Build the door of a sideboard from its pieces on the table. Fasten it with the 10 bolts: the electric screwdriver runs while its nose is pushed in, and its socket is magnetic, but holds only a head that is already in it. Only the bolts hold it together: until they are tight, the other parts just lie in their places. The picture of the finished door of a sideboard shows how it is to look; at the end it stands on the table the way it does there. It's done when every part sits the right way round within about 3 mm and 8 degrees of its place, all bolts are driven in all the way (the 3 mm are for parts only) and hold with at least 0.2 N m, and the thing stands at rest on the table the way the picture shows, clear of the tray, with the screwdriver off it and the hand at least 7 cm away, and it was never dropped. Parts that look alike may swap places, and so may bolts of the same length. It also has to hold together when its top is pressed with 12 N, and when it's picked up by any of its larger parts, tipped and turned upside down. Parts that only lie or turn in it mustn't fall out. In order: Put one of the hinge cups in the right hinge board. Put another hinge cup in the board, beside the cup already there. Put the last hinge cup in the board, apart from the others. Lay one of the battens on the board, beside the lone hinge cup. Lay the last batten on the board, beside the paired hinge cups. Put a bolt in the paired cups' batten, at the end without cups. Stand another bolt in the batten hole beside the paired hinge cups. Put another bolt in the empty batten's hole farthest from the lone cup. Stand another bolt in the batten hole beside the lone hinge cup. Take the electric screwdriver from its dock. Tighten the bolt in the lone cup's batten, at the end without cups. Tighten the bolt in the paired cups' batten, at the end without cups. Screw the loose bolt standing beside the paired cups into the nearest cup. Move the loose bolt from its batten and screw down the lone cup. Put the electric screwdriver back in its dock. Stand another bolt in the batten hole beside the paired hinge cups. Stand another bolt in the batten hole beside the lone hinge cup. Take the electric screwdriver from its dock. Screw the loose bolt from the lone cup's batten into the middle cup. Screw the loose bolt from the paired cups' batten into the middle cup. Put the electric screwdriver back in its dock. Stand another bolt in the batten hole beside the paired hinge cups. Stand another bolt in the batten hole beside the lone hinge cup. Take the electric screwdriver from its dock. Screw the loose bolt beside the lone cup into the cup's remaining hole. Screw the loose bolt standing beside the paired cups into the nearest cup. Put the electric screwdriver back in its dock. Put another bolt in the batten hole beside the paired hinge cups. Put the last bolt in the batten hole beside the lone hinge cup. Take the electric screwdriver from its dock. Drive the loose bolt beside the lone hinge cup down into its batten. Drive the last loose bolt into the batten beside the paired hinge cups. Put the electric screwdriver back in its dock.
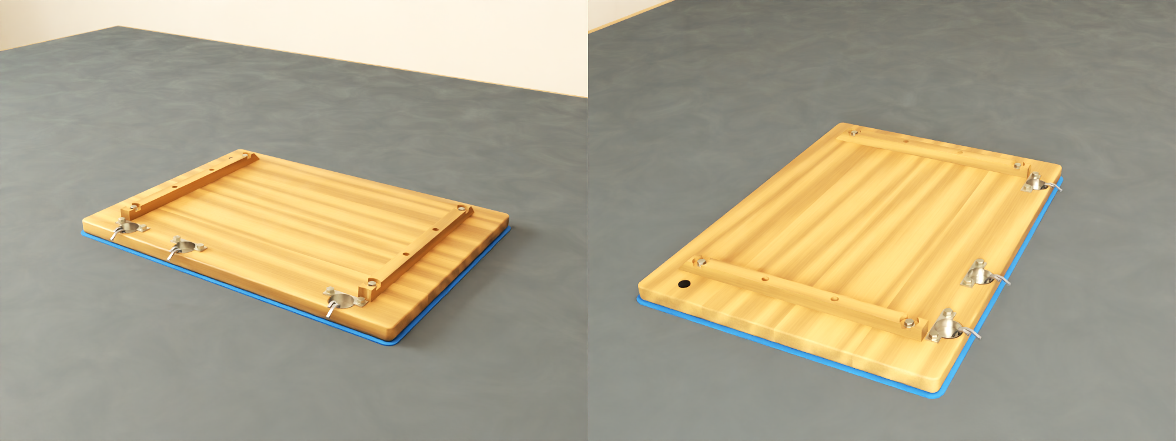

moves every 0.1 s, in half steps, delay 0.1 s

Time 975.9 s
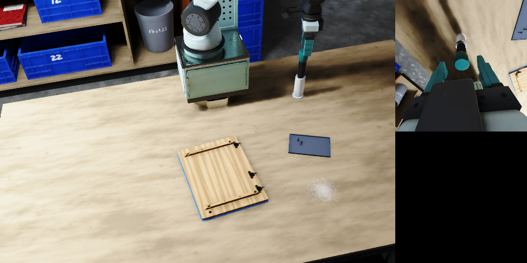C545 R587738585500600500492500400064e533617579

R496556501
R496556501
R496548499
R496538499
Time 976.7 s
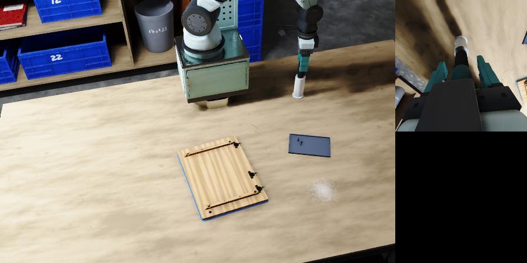C545 R586755586500600500492500400064e546625579

R500500500500500500460
R500500500500500500460
R500500500500500500460
R500500500500500500460
R500500500500500500460
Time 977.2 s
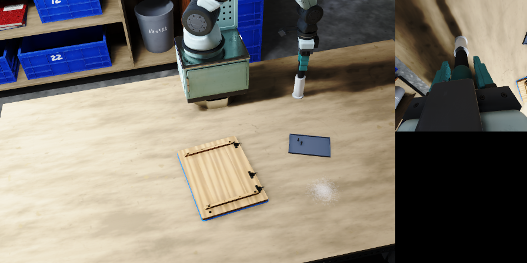C545 R586755586500600500492500400043e546625579

R500500500500500500490
R500500500500500500490
R500500500500500500490
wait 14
R500496500
R500490500
R502476500
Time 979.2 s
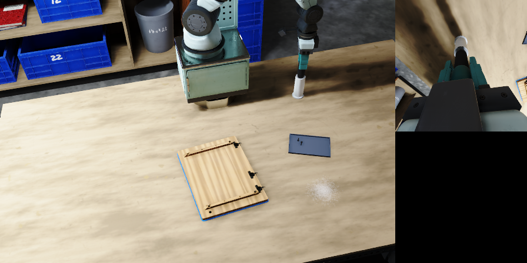C545 R586754586500600500492500400036e546625579

R502460500
R500448500
R500440500
R500436500
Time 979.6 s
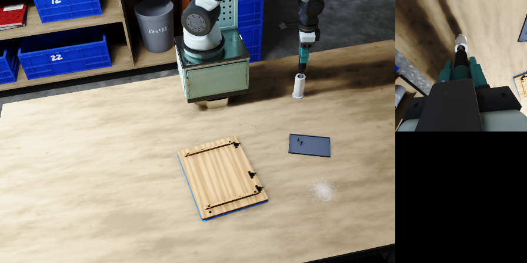C545 R586746586500600500492500400036e540621579

R502434500
R496426491500504500500
R487424478500510500500
R472432459500526500500
